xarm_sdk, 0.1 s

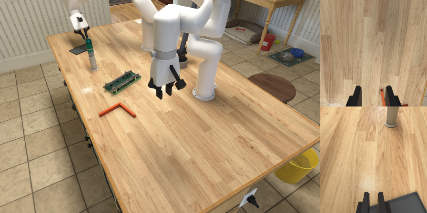R 475 -524 109, -11 64 -76, 99 7 -8, 12. L 423 501 269, 0 0 -100, 100 7 0, 34. Camera 769 1074 771, -38 -65 -66, -87 50 0
right.set_servo_cartesian([475.2, -524.3, 109.4, -174.2, -40.4, 90.4])
right.set_gripper_position(111)
left.set_servo_cartesian([423.0, 500.5, 269.4, 179.8, 0.1, 94.2])
left.set_gripper_position(327)

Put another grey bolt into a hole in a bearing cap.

right.set_servo_cartesian([498.8, -563.0, 96.9, -177.2, -44.3, 89.4])
left.set_servo_cartesian([422.9, 500.6, 269.4, 179.8, 0.2, 94.2])
